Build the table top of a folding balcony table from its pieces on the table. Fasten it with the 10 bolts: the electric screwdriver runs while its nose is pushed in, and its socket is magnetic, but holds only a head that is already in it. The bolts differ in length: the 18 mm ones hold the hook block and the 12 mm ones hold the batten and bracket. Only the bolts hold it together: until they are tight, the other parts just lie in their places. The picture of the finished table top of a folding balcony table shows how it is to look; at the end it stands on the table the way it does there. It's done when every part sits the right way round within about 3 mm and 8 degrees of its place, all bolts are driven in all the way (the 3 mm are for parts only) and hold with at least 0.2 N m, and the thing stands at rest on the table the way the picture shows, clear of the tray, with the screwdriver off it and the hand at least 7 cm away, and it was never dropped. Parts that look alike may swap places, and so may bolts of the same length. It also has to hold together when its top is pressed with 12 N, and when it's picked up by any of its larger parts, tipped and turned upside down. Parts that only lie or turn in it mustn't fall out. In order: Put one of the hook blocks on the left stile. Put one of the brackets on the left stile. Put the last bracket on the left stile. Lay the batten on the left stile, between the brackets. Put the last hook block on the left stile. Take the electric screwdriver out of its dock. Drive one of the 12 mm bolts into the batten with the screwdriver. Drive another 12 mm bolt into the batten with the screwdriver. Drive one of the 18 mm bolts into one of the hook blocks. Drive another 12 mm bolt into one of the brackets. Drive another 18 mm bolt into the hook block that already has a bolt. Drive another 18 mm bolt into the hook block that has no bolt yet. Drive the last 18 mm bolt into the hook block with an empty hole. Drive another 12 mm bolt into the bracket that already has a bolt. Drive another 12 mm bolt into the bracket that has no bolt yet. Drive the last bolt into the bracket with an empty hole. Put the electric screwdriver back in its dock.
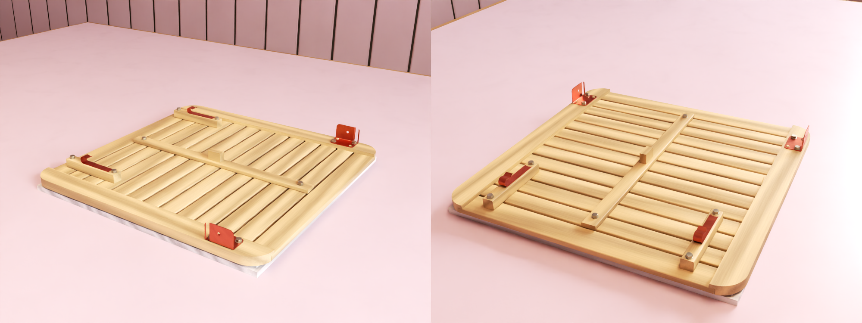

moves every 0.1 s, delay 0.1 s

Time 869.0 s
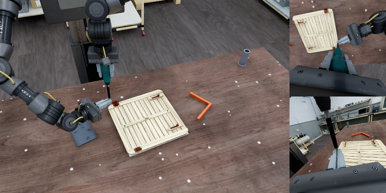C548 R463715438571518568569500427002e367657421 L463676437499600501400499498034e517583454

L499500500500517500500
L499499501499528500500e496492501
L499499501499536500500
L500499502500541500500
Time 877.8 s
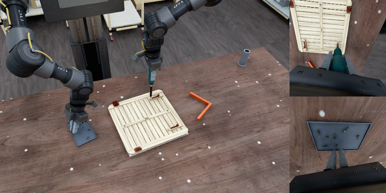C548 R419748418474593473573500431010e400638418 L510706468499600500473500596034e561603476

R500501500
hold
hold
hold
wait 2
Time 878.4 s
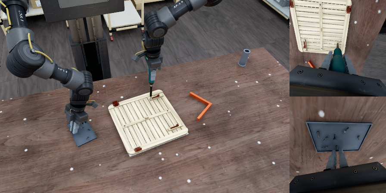C548 R419748418474593473573500431010e400639418 L510706468499600500473500596034e561603476

hold
hold
hold
hold
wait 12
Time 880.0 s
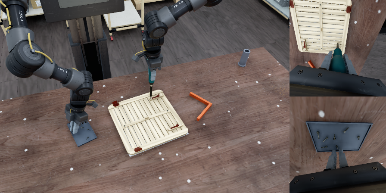C548 R419748418474593473573500431010e400639418 L510706468499600500473500596034e561603476

hold
hold
hold
hold
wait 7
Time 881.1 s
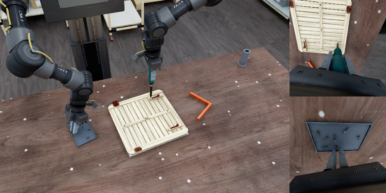C548 R419748418474593473573500431010e400639418 L510706468499600500473500596034e561603476

hold
hold
hold
hold
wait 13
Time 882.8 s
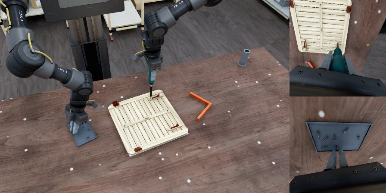C548 R419748418474593473573500431010e400639418 L510706468499600500473500596034e561603476

hold
hold
hold
hold
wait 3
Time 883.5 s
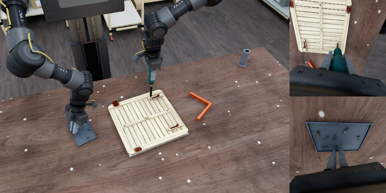C548 R419748418474593473573500431010e400639418 L510706468499600500473500596034e561603476

hold
hold
hold
hold
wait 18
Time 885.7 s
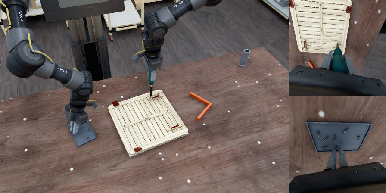C548 R419748418474593473573500431010e400639418 L510706468499600500473500596034e561603476

hold
hold
hold
hold
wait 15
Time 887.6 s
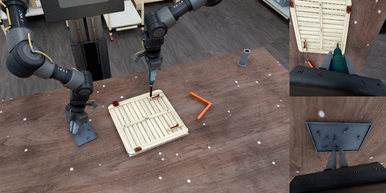C548 R419748418474593473573500431010e400639418 L510706468499600500473500596034e561603476

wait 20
R500502500 L500500501
R500505499e496508502 L499502502
R500506499500499500500 L500505502
R500505500e493510502 L500506501
R500503500 L500505500
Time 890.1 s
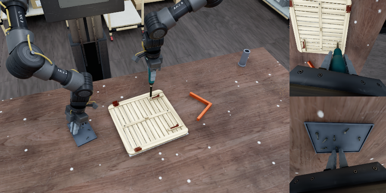C548 R419750418475593473573500432010e398641418 L510708468499600500473500596034e561604476

R500502500500500500503 L500504501
R500501500500500500503 L500503501
R500501500500500500497 L500503501
L500503500
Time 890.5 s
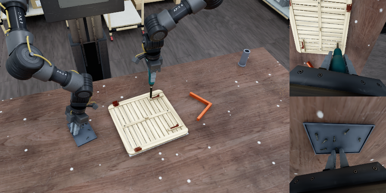C548 R419751418475593473573500432012e397642419 L511709469499600500473500596034e561605476

R500500500 L500503500
R500499501
R501500502501500499500
R502500503504500496500
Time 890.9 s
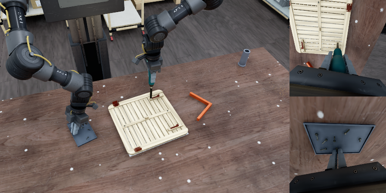C548 R419751418475593473573500432005e398643419 L511710469500600500473500596034e561606476

R503501503508500492500e472499492
R503502503512500489500e458501490
R502503503514500488500
R501502501513500488500
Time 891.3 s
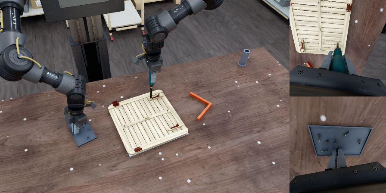C548 R420751419485597484573500432005e389642416 L511710469499600500473500596034e561606476

R502501501511500489505
R501501500507500493500 L500501500500500500500
hold
hold
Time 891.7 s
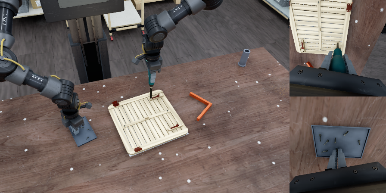C548 R420752419496600496573500432010e377642414 L510710469500600500473500596034e560606476

R499500500
hold
R499500499
hold
R499500499500500500497
hold
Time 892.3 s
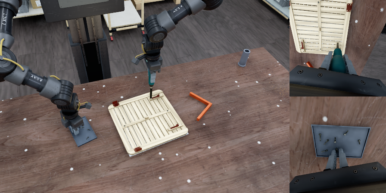C548 R420752419496600496573500432010e376642414 L510710469500600500473500596034e560606476

hold
R500500500500500500497
hold
hold
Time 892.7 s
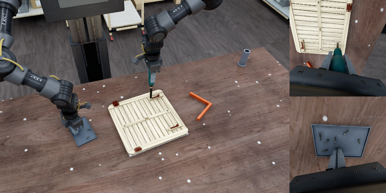C548 R420752419497600496573500432002e376642414 L510710469500600500473500596034e560606476

hold
hold
R500500500500500500504
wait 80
R500497500
R500491500 L499500501
R502482501502501498500
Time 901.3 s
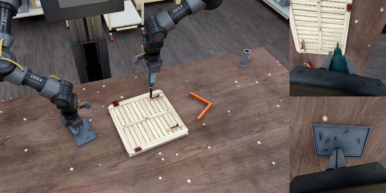C548 R420751419497600496573500432002e376641414 L510710469500600500473500596034e560606476

R505473503505501495500
R512467506510501490500 L499501500
R520465509516501484500 L500502500
R528467513521501478500 L500504500
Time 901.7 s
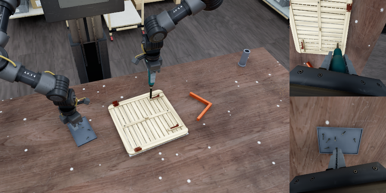C548 R422742420503600502572499431002e371636412 L510710469500600500473500596034e560606476

R532471515524501475500 L500505500
R533474516526501474500
R534477515526501473500 L500504501
R535479514526501473500 L501504501
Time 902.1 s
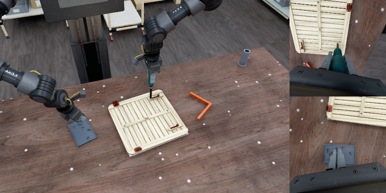C548 R433731426532590530571498430002e359634412 L510711469500600500473500596034e560607475

R536480514526501473500
R538480515526501474500
R540481516525501475500 L500504500
R538482515522501478500
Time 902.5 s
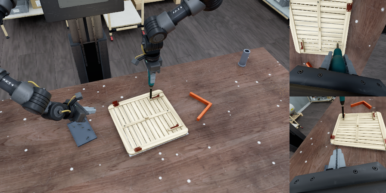C548 R447722431558559556570498428002e357644416 L510711469500600500473500596034e560607476

R534484513518501482500
R528487510513501488500
R522490508508500493500
R514494506504500496500 L500503501
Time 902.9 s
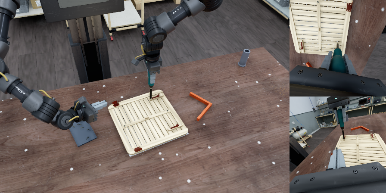C548 R459716436570528566569499428002e365654420 L510711469500600500473500596034e560608476

R507498503
hold
hold
L500504501
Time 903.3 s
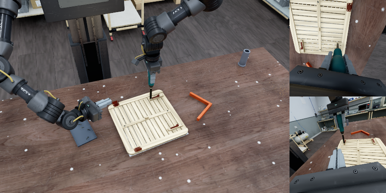C548 R463715438571523567569500427002e368656421 L510711469500600500473500596034e560608476

hold
hold
hold
L500503500
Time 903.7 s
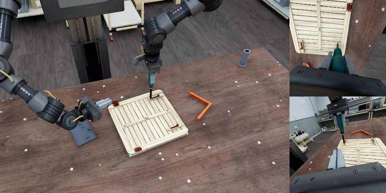C548 R463715438571523567569500428002e367656421 L510712469500600500473500596034e560608476

hold
hold
hold
hold
